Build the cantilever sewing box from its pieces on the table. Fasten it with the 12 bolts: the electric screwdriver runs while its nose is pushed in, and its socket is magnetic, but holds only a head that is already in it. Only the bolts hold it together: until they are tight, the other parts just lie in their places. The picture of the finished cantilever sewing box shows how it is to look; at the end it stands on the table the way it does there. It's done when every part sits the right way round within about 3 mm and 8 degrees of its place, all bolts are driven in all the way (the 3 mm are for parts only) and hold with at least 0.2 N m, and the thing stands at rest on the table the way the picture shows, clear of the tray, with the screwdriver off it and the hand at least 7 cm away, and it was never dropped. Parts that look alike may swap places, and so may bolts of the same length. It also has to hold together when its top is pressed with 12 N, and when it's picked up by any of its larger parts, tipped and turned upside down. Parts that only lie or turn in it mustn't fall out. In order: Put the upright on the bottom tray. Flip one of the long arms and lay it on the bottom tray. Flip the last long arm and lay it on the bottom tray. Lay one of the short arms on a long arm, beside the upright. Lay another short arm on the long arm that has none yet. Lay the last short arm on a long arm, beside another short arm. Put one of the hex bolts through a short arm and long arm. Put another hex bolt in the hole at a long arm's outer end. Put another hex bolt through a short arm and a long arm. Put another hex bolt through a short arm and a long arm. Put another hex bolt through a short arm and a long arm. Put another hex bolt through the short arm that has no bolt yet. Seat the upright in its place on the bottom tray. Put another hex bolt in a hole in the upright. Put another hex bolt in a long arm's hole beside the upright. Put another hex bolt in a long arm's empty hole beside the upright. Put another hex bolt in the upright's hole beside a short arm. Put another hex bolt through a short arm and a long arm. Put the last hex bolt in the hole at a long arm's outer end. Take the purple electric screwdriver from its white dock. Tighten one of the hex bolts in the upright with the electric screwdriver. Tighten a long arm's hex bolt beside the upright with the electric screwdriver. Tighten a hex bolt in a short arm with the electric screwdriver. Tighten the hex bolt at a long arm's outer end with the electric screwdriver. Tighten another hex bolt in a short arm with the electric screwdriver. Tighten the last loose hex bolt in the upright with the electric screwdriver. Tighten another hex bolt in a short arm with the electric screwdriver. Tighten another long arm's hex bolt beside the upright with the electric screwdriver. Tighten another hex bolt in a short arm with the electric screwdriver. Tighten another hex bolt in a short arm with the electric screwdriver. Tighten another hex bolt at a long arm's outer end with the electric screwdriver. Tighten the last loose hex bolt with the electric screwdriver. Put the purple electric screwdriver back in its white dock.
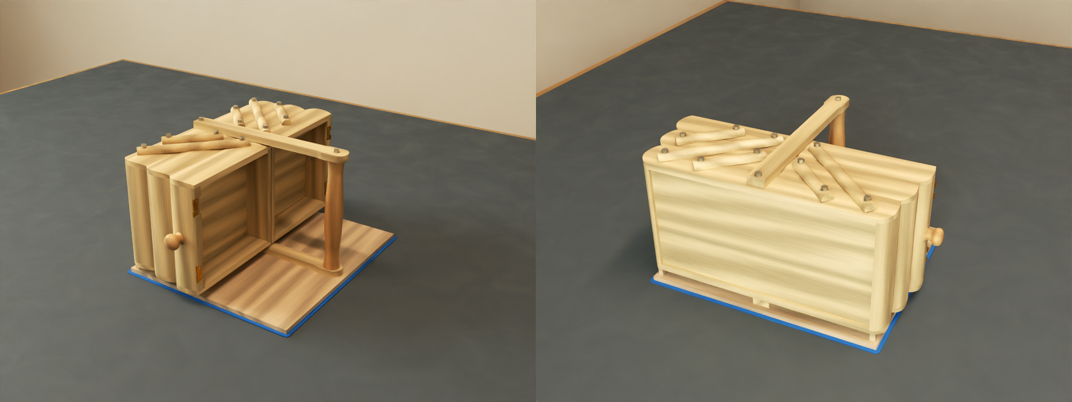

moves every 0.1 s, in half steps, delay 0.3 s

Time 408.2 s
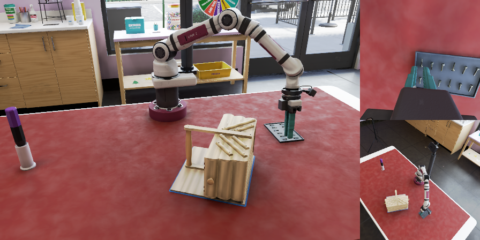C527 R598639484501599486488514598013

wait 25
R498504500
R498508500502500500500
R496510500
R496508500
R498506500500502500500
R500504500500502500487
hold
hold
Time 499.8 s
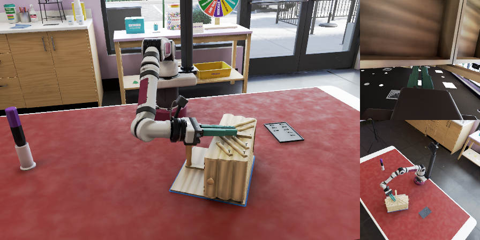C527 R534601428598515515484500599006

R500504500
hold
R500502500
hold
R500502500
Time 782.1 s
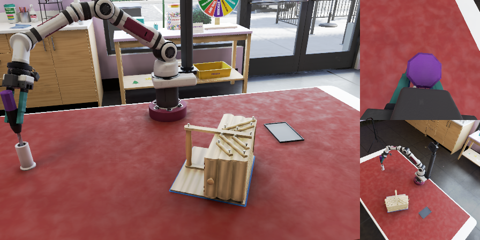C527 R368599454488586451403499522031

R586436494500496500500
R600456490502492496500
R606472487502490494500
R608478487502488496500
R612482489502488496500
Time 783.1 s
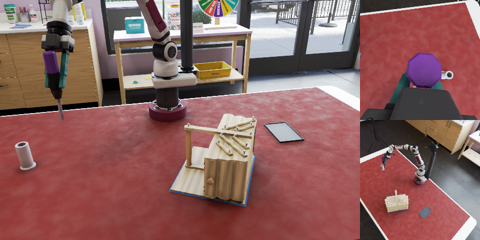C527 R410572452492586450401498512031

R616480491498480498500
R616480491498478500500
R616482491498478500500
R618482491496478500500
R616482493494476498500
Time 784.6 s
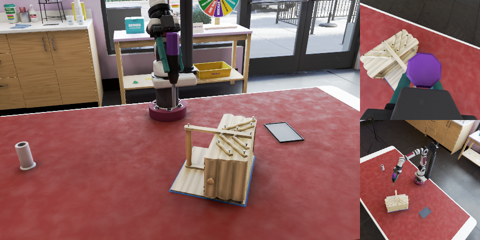C527 R496562447521583448410495456031

R506534500
R500520502
R500512502
R500506502
R500504502
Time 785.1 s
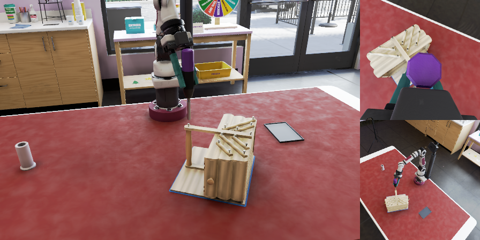C527 R504573447525586455413500451031

R500502500
hold
hold
hold
hold
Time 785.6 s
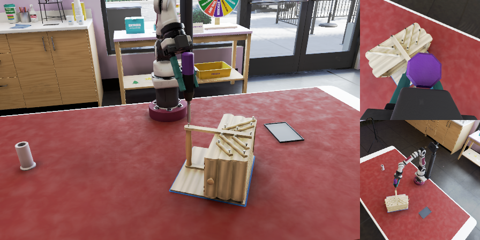C527 R504575447525586455413499451031

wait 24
R500500498
R498502498502498500500
R498504498
hold
R500502500
R500502500
R498502500
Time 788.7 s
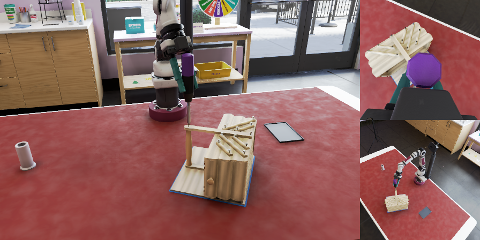C527 R504576446525586456413500450031

R498502500
R498502500
hold
R500502500
R500504500
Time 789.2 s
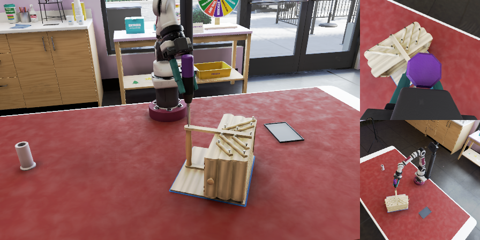C527 R503576446525586456413500450031

hold
R500506500
hold
R500506500
hold
R500506500
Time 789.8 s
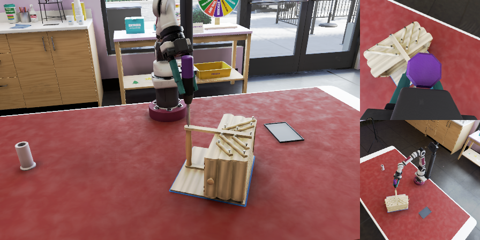C527 R503577446525586456413500450031

hold
R500506500
R500506500
R500508500
hold
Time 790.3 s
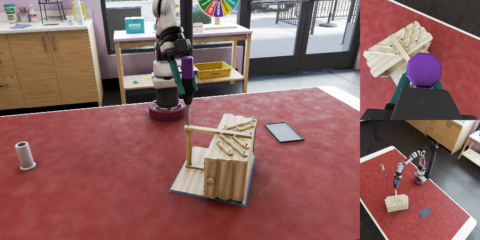C527 R503577446525586456413500450031

hold
hold
R500508500
hold
hold
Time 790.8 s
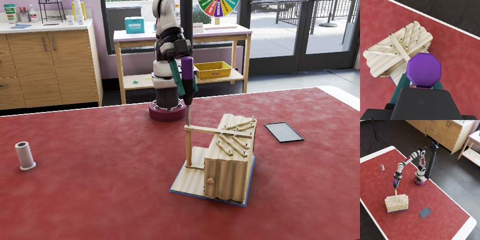C527 R503578446525586456413500450031

R500508500
hold
hold
hold
hold
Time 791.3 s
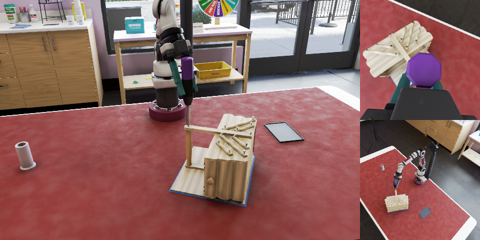C527 R503578446525586456413500450031

hold
hold
R500508500
hold
hold
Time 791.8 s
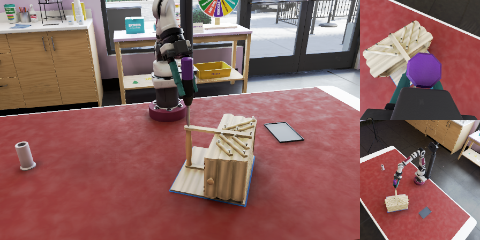C527 R503578446525586456413500450031

hold
hold
hold
R500508500
hold
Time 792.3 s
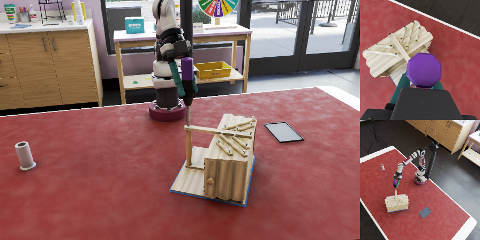C527 R503578446525586456413500450031

hold
hold
hold
hold
hold
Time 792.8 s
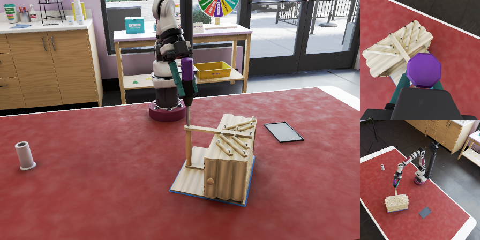C527 R503579446525586456413500450031

R500508500
hold
hold
hold
hold
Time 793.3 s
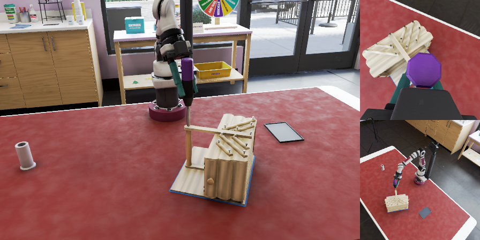C527 R503579446525586456413500450031

hold
hold
R500508500
hold
hold
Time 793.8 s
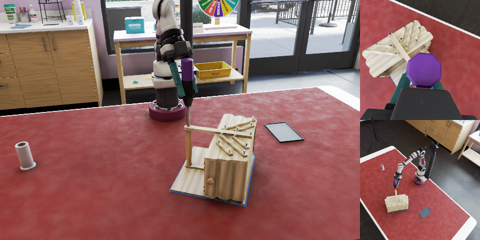C527 R503579446525586456413500450031

hold
hold
hold
hold
R500508500
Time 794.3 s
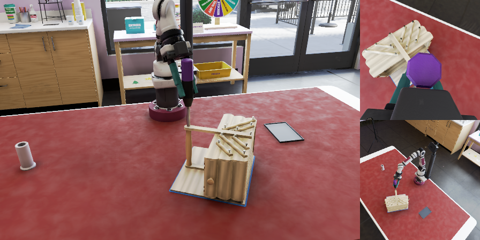C527 R503579446525586456413500450031

hold
hold
hold
hold
hold
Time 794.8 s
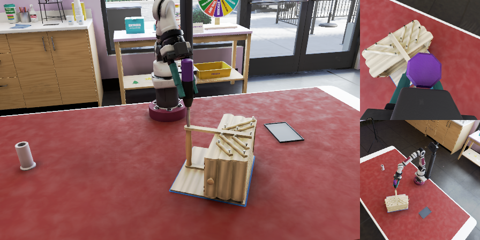C527 R503579446525586456413500450031

hold
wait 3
R500500500
R500486500
R508474500
R526462497
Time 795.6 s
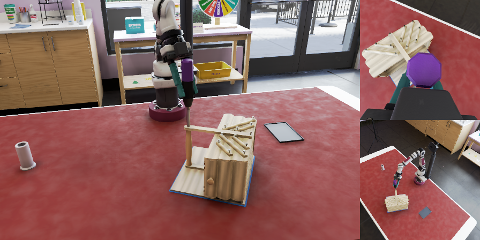C527 R503579446525586456413500450031

R548464496
R570482493
R582494492
R584498490
R574498491
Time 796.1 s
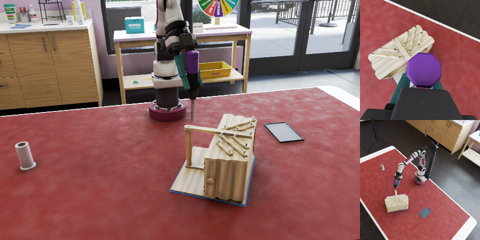C527 R509573446525587456413500450031

R558498493
R540502496
R522508499
R510510500498500500500
R504508500
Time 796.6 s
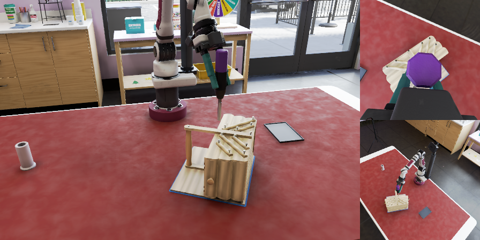C527 R528573444525587456413500450031

hold
R500500500
hold
hold
hold
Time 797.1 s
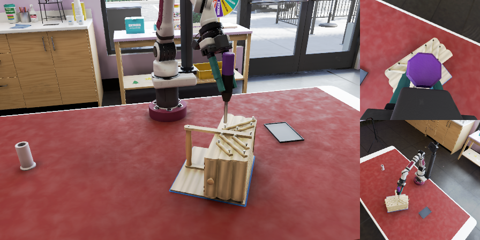C527 R531575444525586456413499450031

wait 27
R502502498
R502506496500502502500
R502506498
R500504500
hold
R500502500
hold
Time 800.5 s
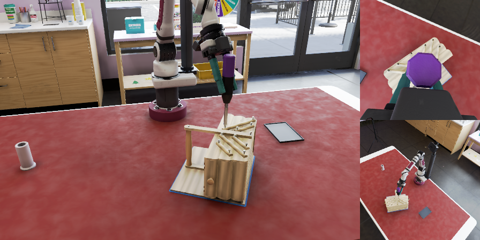C527 R531576443523587456413499451031

R498502500
hold
R498502500
hold
R500504500
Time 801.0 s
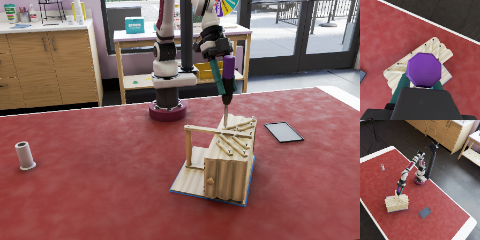C527 R531577443524586456413499451031

R500506500
R500506500
R498506500
R500506500
R500506500
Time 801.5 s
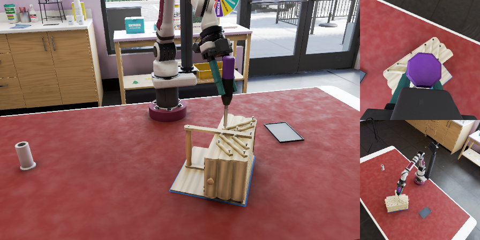C527 R531577443524586455413499451031

R500508500
hold
hold
hold
R500508500
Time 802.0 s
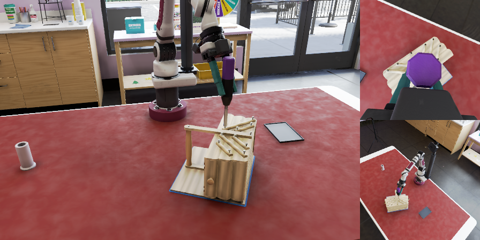C527 R531578443524586455413499451031

hold
R500508500
hold
R498508500
hold
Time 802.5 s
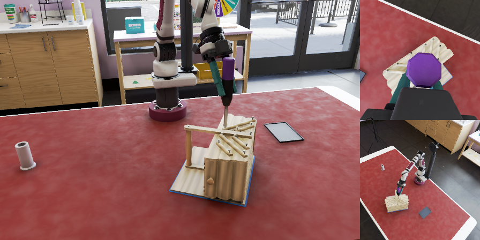C527 R531578443524586455413499451031

R500508500
R500508500
hold
hold
R500508500
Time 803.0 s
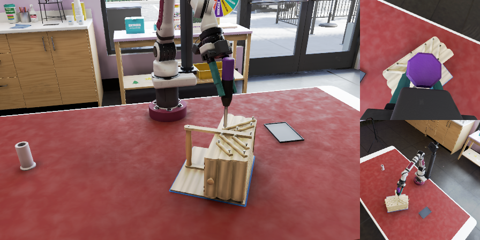C527 R531578443524586455413499451031

hold
hold
R500508500
hold
hold
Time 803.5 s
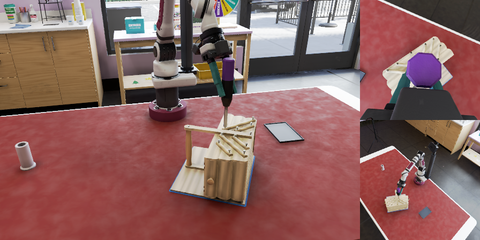C527 R531578443524586455413499451031

hold
R498508500
hold
R500508500
hold
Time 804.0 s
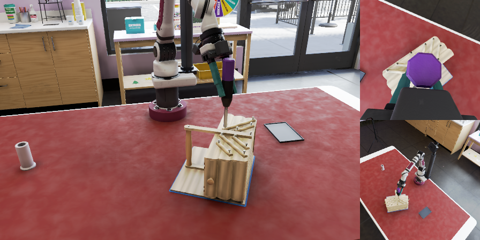C527 R531579443524586455413499451031

hold
hold
hold
R500508500
hold
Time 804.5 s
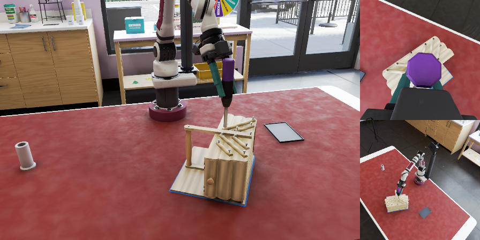C527 R531579443524586455413499451031

hold
R500508500
hold
hold
R498508500
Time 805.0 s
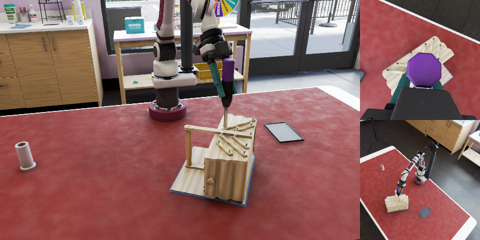C527 R531579443524586455413499451031

hold
R500508500
hold
hold
hold
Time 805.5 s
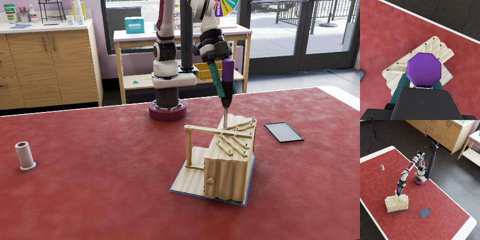C527 R531579443524586455413499451031

hold
R500508500
hold
hold
hold
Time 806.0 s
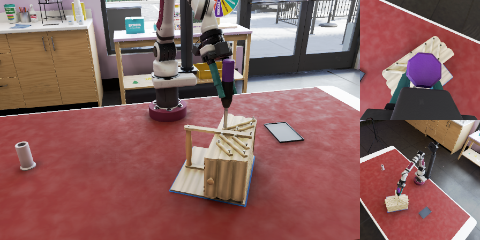C527 R531579443524586455413499451031

hold
hold
R500508500
hold
hold
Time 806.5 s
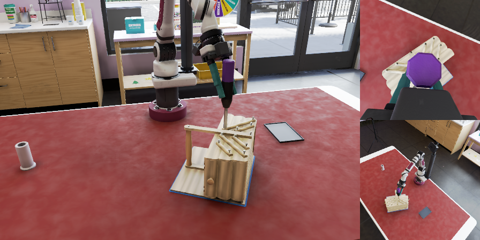C527 R531579443524586455413499451031

hold
hold
hold
R500496500
R500484500
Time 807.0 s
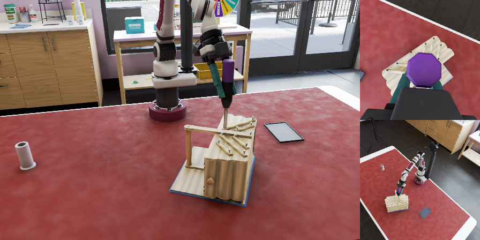C527 R531579443524586455413499451031

R508474496
R520464491
R531472487500500498500
R535488484
R530498489
R520504493
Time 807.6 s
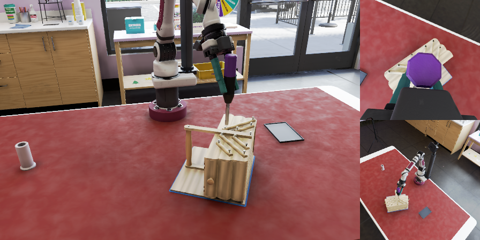C527 R533575442523587456413499451031

R510504496
R506504500
R502502502
hold
hold
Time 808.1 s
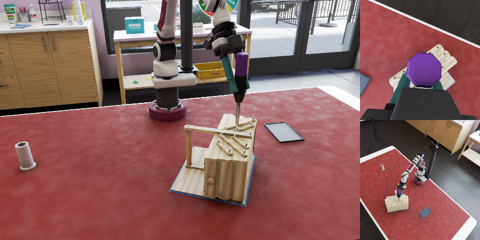C527 R539574439524586456413499451031

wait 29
R500502498
R500504496502502500500
R500506496
hold
R500502500
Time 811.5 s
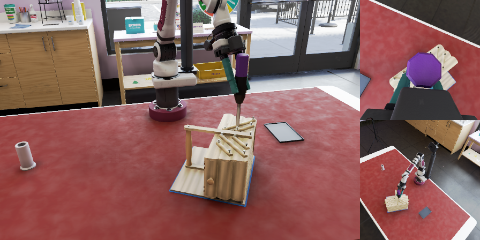C527 R539575440524586456413499451031

R500502502
R500502502
hold
R500504502
R500506500
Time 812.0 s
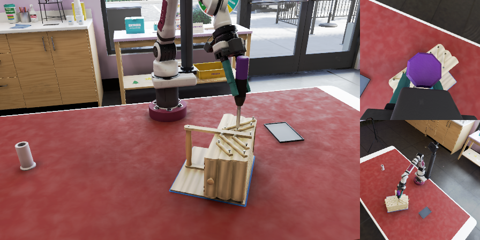C527 R540576439524587456412500452031

R500506500
R500506500
R500508500
hold
R498508498
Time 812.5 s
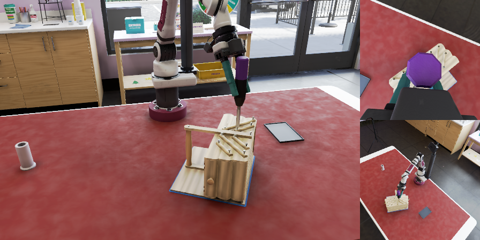C527 R540577439524587457412500452031

hold
R500506500
R500506500
hold
R500508500
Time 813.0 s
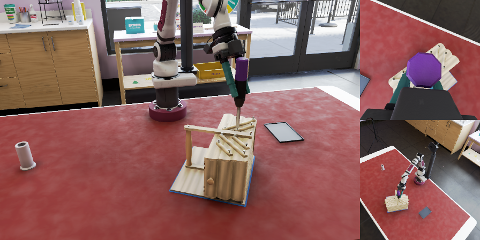C527 R539577439524587456412500452031

hold
hold
hold
R500508500
hold
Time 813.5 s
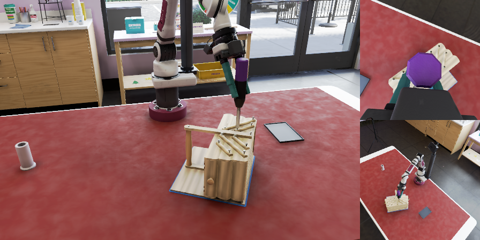C527 R539578439524587456412500452031

R500508500
R500508500
hold
R500508500
hold
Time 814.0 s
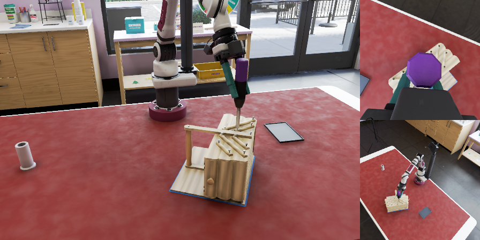C527 R539578439524587456412500452031

hold
R500508498
hold
R500508500
R500508500
